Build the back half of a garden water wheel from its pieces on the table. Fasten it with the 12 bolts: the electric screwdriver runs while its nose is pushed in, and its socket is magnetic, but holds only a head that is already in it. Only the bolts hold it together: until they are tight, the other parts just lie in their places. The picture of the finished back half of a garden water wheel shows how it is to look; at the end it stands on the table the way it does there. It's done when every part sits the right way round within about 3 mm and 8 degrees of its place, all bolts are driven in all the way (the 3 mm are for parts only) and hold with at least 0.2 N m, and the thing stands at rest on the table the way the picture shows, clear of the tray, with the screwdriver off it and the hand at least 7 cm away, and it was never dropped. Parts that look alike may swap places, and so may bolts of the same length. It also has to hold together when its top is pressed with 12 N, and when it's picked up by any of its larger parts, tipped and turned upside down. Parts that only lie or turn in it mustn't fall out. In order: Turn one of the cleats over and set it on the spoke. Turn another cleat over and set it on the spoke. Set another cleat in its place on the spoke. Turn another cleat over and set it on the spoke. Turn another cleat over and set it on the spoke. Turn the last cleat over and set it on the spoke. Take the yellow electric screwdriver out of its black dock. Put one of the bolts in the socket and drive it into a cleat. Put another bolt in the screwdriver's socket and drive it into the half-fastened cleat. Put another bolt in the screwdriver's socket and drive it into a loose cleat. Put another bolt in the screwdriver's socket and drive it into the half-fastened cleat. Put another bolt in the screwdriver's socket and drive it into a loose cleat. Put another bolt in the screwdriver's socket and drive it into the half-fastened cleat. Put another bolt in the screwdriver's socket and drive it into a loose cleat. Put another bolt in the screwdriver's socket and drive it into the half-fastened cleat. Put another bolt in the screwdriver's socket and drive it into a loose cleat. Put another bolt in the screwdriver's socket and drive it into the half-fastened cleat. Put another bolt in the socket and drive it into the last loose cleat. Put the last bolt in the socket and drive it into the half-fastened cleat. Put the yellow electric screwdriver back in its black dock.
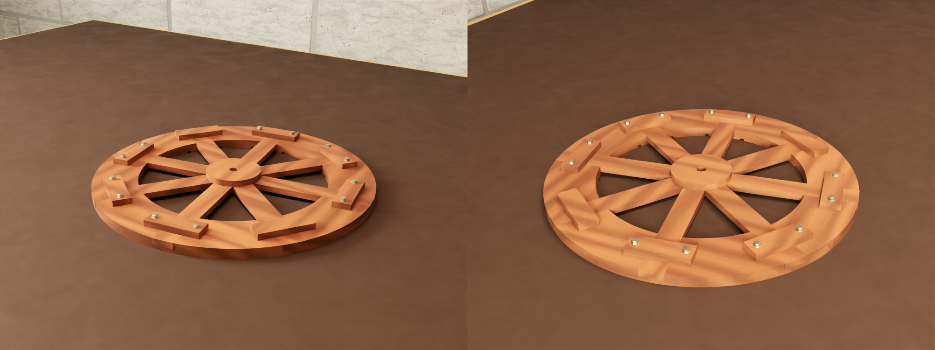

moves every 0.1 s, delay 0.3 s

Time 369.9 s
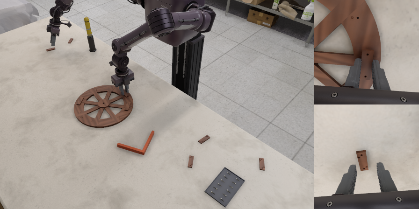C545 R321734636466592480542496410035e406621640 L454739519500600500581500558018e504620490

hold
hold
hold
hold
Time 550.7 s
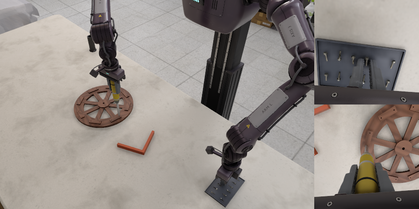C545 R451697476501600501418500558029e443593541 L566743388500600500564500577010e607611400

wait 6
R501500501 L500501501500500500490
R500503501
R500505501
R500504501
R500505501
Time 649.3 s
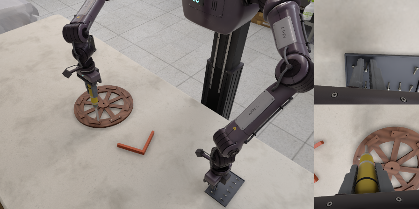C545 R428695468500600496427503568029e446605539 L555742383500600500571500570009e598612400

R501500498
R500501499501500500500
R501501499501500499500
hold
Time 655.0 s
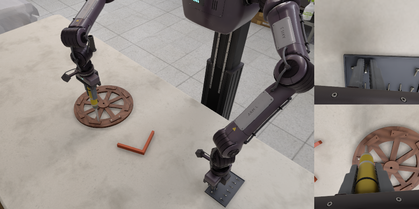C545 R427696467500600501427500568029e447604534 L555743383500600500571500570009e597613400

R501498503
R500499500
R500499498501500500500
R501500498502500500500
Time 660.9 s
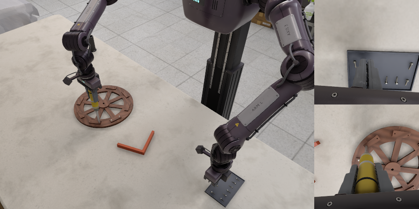C545 R428700467500600501427500568029e447606533 L555737383500600500571500570001e600609399

hold
hold
hold
hold
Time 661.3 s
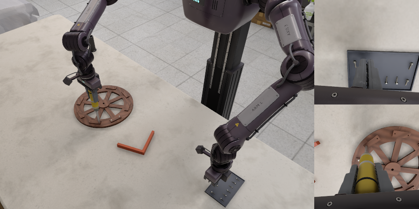C545 R428700467500600501427500568029e447606533 L555737383500600500571500570001e600609399

R501503502499500500500
hold
hold
hold
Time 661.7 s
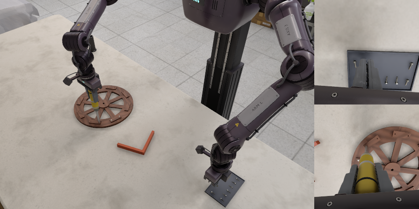C545 R428700467500600501426500568029e447606533 L555737383500600500571500570001e600609399

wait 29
R500502504498500499500 L499498503500502501500
R498499509495500498500 L494497507500506502500
R496498514491500496500 L486495513501514504500
R493501519487500495500 L475491522503525507500
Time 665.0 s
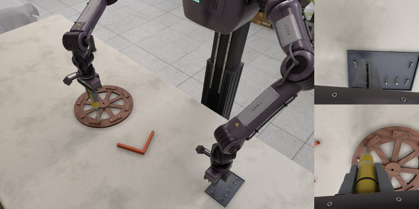C545 R428700467500600501426500568029e447606534 L554737383500600500571500570001e600609399

R492503522486500494500 L468488531505533509500e488492497
R492505522486500494500 L464486537505538511500
R493506521486500494500 L462485538504541512500
R493507519487500495500 L461486538503541514500
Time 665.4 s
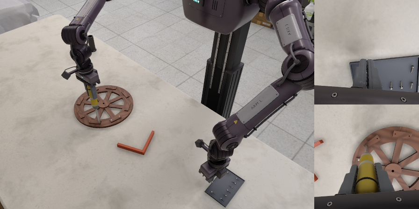C545 R425700473507599485427515566029e445607551 L546734390492600505588504547001e598606398

R495504516489500496500 L459488537502541516500
R497496510493500498500 L461490535501540517500
R501488505496500499500 L462491534499540519500e482504504
R507486502 L464493535498539520500
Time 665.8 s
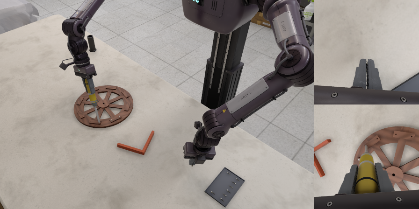C545 R422702482516592463429537560029e448608566 L529728407481596519597522489001e592604398

R514488502 L464495536497538521500
R522487501500500499500 L462495536496537523500e479513507
R529482500e501493510 L461495536494536525500
R534478501501499499500 L463497535493535526500
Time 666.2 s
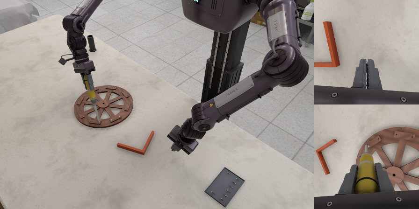C545 R423699483517589458430541558029e448605571 L512725422470590532564544437001e583606399

R537475500 L463498534492534527500e474515514
R539477500501500499500 L464501536492532528500
R538478499501500499500 L464502537490531529500
R536481499501499499500 L464504537488530530500e474523524
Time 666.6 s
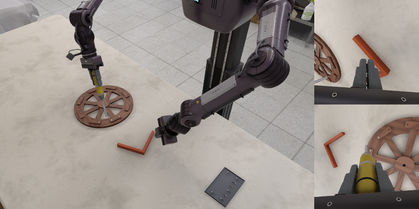C545 R435691484519590460430541559029e450601578 L494724437459580544502550413001e573611404

R531485499 L465505535488527531500
R525491498 L468504532490525529500
R519497497 L473502526491521525500
R511503496500500499500 L481500518493514517500
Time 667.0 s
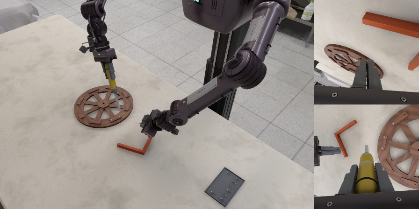C545 R451683483519590461430540559029e451599581 L478725454450567555445524420001e562620414

R506505496 L489499510496508510500
R503504497 L497499504
hold
R502499500 L502499500500500500500
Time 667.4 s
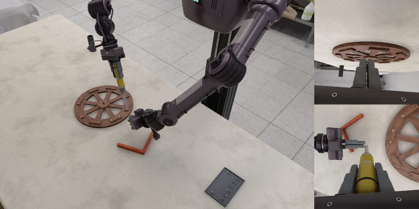C545 R457683482520590461430541559029e451601580 L466726464446558562422493438001e555626424

R502499500
hold
hold
hold
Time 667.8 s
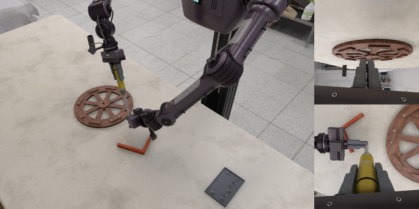C545 R457684481520590461430541559029e450601580 L466727464446557562421491439001e555626424

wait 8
R501500500
R501504500
R501506500
R501504499 L502498500
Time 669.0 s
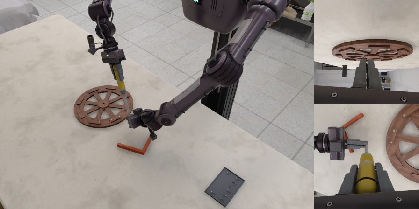C545 R457684481520590461430541559029e450601580 L466727464446557562421491439001e555626424

R502501499499495502500
R503500499496485507500
R503499499494474512500e497497496
R502499500492465516500
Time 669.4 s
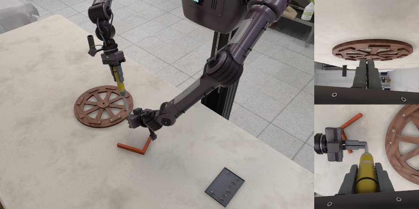C545 R457687481520590461430541558029e450602579 L466726464446557562421491439001e555626424

R502499500491459518500
R502500500491457519500
R503500500492461517500
R503500500493468514500
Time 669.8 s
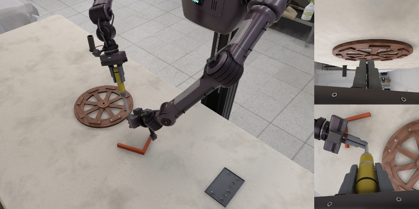C545 R457687481520590461406528518029e450601579 L466727464446557562421491439001e555626423

R503501500497486506500
R502500500503515493500
R502500500508536484500e499502496
R502500499510544481500
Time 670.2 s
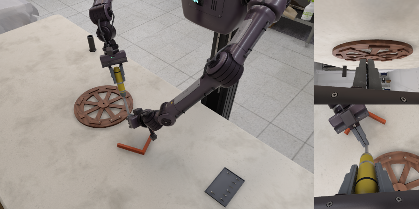C545 R457687481519590461406506468029e450600578 L466727464446557562421491439001e555626423

R502501499510546480500
R501501499510546480500
R501501499509542482500
R501501499507533486500
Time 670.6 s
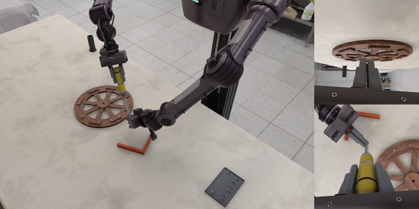C545 R457687481520590462406528518029e450601578 L466727464446558562421491439001e555626423

R502501500504521491500
R502500500501510496500
hold
R501500499500501500500
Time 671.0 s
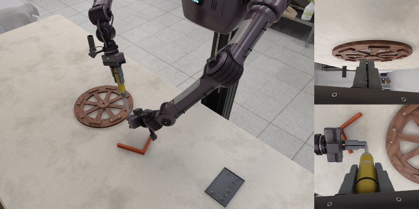C545 R457688481521590462439543566029e450603579 L466727464446558562421491439001e555626423

hold
hold
R502500499500500501500
R502499499498493504500
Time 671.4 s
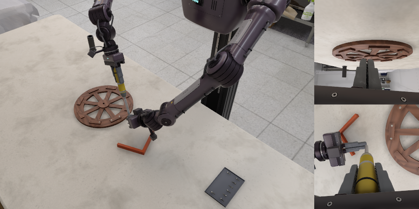C545 R457688481521590461443544570029e450603579 L466727464446558562421491439001e555626423

R502498500496484508500
R502498500494475512500e498496497
R502498500493468515500
R502499500492464516500
